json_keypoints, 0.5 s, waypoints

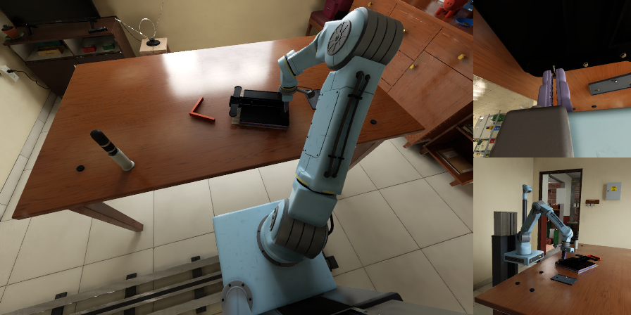R 556 -197 75, -5 -13 -99, 93 -37 0, 6. Base. Camera 7 168 628, 52 -13 -84, -24 -97 0
{"arm": {"points": [562.4, -181.7, 193.8, 543.7, -192.5, 75.1, 567.8, -202.1, 75.0]}, "base": [0.0, 0.0, 0.000]}

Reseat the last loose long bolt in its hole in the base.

{"arm": {"points": [563.2, -180.2, 193.5, 546.7, -192.9, 74.9, 565.5, -200.4, 74.8]}, "base": [0.0, -0.8, 0.000]}
